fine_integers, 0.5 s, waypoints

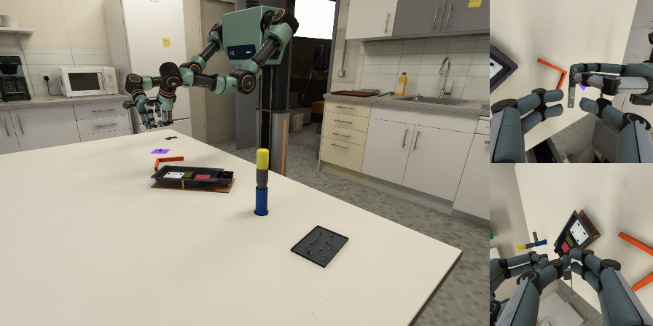R 632 19 974, 0 74 -67, 0 -67 -74, 0, tips 0 -9 145, 12 5 147, -12 5 147. L 605 53 996, -1 -62 -79, 0 -79 62, 21, tips 0 20 130, 12 -18 131, -12 -18 131. Base. Camera 1040 1156 1221, -59 -73 -35, -78 63 0
63189,1854,97392,-23082,1,-7,0,0,-861,14544,1151,517,14675,-1152,501,14687,60468,5253,99636,24743,-26,-142,2070,0,1962,12974,1152,-1824,13101,-1151,-1813,13108,0,0,0

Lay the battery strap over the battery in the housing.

63247,1856,97426,-23084,-1,-6,0,0,-56,14172,1152,-147,14409,-1151,-271,14309,60418,5137,99517,24751,-59,-103,2059,0,1952,12962,1152,-1792,13015,-1151,-1802,13116,15,20,0
